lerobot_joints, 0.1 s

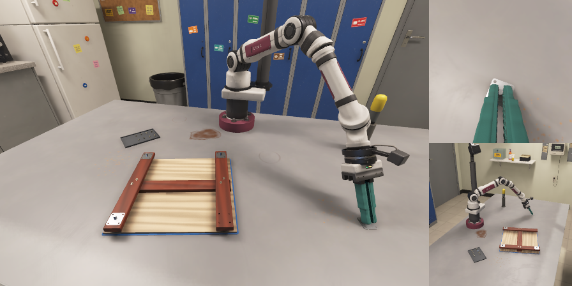R joints -45 62 74 -35 17 -142, 456 418 17, 45 27 -85, 52 -85 0, 6. Camera 867 158 434, -81 -26 -52, -29 96 -2
{"j1.pos": -45.5, "j2.pos": 61.8, "j3.pos": 74.5, "j4.pos": -35.4, "j5.pos": 16.9, "j6.pos": -141.9, "grip.pos": 7}

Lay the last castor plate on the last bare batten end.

{"j1.pos": -45.5, "j2.pos": 60.9, "j3.pos": 74.4, "j4.pos": -34.2, "j5.pos": 17.9, "j6.pos": -143.4, "grip.pos": 0}
